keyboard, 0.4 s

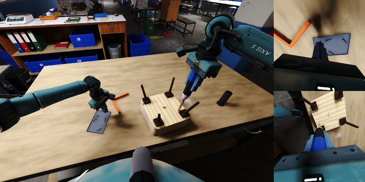R 217 291 346, -5 100 -1, -20 0 98, 31. L -186 539 411, 10 99 2, -49 7 -87, 2. Base. Head 2 43. Camera 595, 0 68 73, 100 0 0

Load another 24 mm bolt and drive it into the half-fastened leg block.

R> a83 f7 s3 k2 e2 j7 x31 L> d42 r21 s35 k1 q15 l23 z3
